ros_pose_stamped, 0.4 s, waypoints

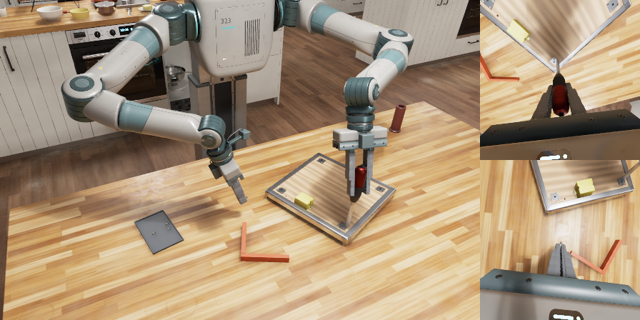R 561 -200 75, 6 31 -95, 100 -6 5, 2. L 767 47 178, 35 -10 -93, 26 96 -1, 32. Camera 1320 -554 820, -74 34 -58, 42 91 0
right_pose: {position: {x: 0.5614, y: -0.2004, z: 0.0752}, orientation: {x: -0.715, y: -0.681, z: -0.133, w: 0.092}}
right_gripper: {position: 0.0017}
left_pose: {position: {x: 0.7673, y: 0.0470, z: 0.1779}, orientation: {x: 0.129, y: 0.975, z: -0.028, w: 0.181}}
left_gripper: {position: 0.0320}

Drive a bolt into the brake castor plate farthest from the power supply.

right_pose: {position: {x: 0.6037, y: -0.0182, z: 0.0824}, orientation: {x: -0.723, y: -0.624, z: -0.233, w: 0.185}}
right_gripper: {position: 0.0005}
left_pose: {position: {x: 0.7676, y: 0.0475, z: 0.1760}, orientation: {x: 0.129, y: 0.974, z: -0.028, w: 0.182}}
left_gripper: {position: 0.0222}
